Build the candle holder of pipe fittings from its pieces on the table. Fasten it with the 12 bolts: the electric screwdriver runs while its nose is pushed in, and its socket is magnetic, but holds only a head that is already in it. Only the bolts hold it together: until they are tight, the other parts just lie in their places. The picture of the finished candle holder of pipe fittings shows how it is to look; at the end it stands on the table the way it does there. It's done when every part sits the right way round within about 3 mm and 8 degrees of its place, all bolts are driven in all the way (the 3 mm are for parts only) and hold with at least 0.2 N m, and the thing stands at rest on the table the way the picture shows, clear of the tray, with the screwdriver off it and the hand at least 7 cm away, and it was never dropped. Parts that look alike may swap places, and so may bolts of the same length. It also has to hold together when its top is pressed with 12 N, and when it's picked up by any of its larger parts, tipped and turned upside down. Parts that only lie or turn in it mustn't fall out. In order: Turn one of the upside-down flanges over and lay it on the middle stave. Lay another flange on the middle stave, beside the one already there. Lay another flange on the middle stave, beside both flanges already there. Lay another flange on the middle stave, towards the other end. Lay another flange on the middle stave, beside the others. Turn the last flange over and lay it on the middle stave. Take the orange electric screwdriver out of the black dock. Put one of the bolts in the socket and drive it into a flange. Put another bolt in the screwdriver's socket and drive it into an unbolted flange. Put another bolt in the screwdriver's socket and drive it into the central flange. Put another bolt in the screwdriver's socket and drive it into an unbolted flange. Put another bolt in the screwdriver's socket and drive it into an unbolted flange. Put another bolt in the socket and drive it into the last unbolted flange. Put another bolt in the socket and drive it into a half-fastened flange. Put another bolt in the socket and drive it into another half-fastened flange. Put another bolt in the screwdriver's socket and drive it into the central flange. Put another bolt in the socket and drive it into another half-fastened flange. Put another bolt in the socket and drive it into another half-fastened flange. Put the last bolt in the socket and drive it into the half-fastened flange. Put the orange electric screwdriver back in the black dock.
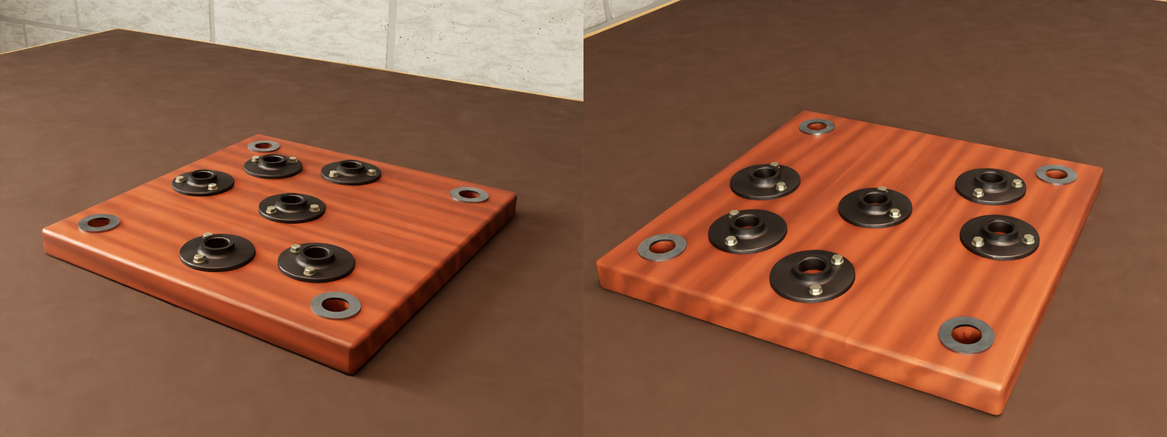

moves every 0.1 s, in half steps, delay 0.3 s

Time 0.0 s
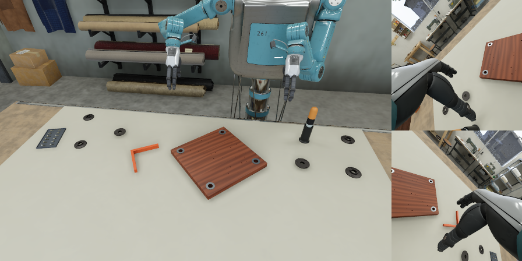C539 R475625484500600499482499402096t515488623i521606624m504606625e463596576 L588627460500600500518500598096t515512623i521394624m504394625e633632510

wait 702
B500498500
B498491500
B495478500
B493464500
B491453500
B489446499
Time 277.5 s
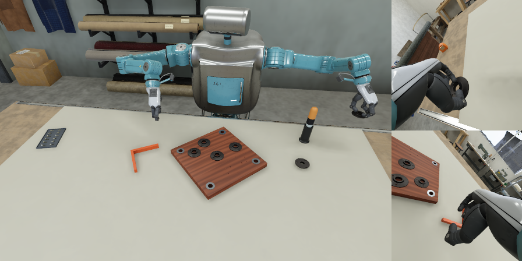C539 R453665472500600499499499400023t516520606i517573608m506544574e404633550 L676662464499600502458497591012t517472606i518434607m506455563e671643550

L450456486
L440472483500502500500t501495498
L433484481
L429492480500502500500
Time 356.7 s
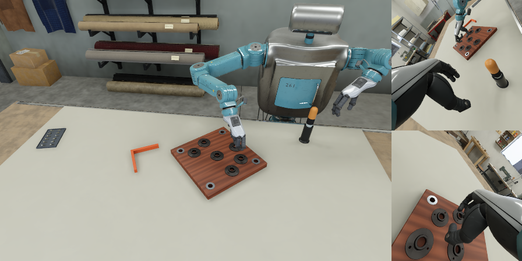C539 R540676436501600500522500403023t517520607i517573607m506544573e502637522 L643644448500600499591500541059t515489624i524415625m506415625e737606468

R515468553500518500500e491486522 L451520543502534501500
R509480530500512500500 L468516521500522500500
R506486514 L484506510499512502500
hold
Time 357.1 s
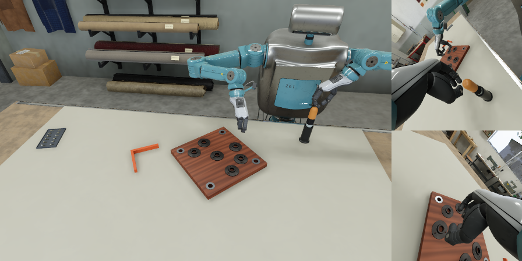C539 R545667452500600498503498400023t517520607i517573607m506544574e498632532 L630648463501600500600499507021t516465621i523429625m506428624e727606461

L498502499
R500502500 L500502500
hold
hold
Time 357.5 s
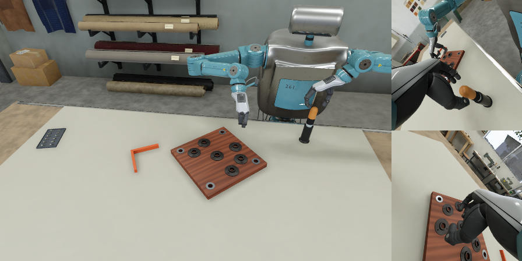C539 R546665455500600498499498400023t517520607i517573607m506544574e498631534 L627649465500600499600500499051t515487624i524420626m506420625e722607459

hold
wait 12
L498502499498500499500
L498506499494500500500
L497518497489500501500
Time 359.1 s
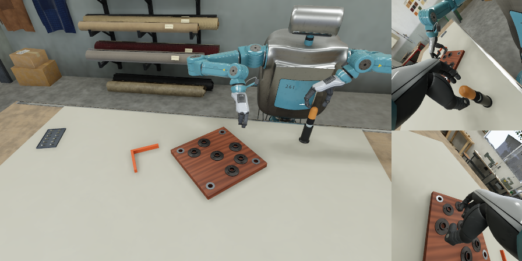C539 R546665455500600498500498400023t517520607i517573607m506544574e498631534 L627649465500600500600500499052t515487624i524420626m506420625e722607459

L495530496487500500500
L494542498491500501500
L496552499496500501500
L499558497e498522493
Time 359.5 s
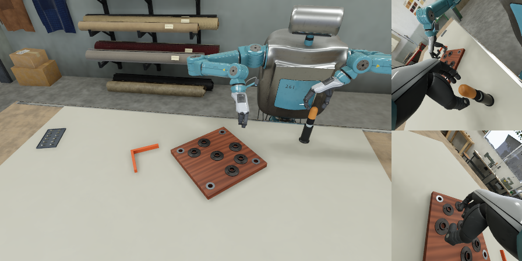C539 R546665455500600498500498400023t517520607i517573607m506544574e498631534 L627652465500600494600500499052t515487624i524420626m506420625e722607458

L498560499
L498556499
L497548501
L500534500
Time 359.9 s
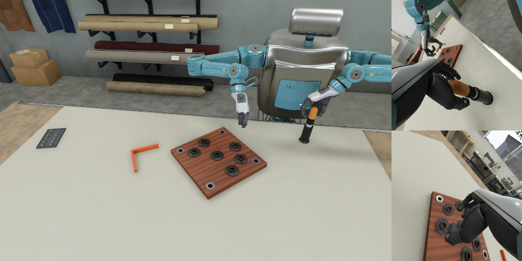C539 R546665455500600499500499400023t517520607i517573607m506544574e498631534 L626663464499600491600500499052t515487624i524420626m506420625e721611457

L500520500
hold
L500502500
hold
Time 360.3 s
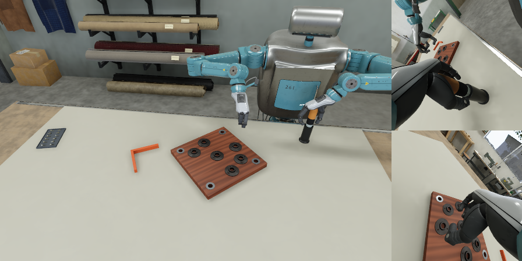C539 R546665455500600498500498400023t517520607i517573607m506544574e498631534 L625672464499600491600501499052t515487624i524420626m506420625e721617455

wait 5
L500502500
L500506500
L500508500
L500510500
L500510500
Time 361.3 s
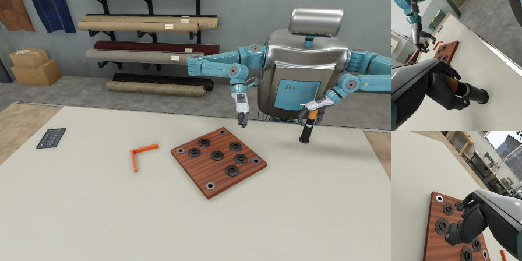C539 R546665455500600498500498400023t517520607i517573607m506544574e498631534 L625673464499600491600501499052t515487624i524420626m506420625e721618455

L500500500
hold
hold
hold
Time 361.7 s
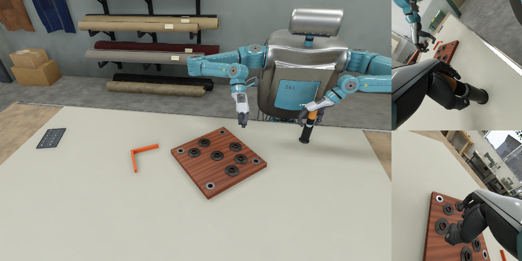C539 R546665455500600498500498400023t517520607i517573607m506544574e498631534 L625674464499600491600501499052t515487624i524420626m506420625e720618455

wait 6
L502502501t500496500i500503500m500503500
Lt500494500i500505500m500505500
Li500505500m500505500
Lt500495500i500506500m500505500
Lt500496500i500506500m500505500
